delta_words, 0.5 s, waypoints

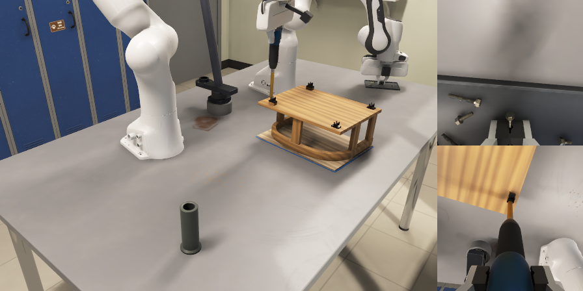R 169 273 1192, 1 100 -1, -50 0 -87, 34. L 755 604 1739, 0 100 0, 99 0 -16, 2. Camera 620, 0 47 88, 100 0 0

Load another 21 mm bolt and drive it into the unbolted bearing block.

R down 5 tipaway 0 close 34 L right 0 tipaway 0 close 2
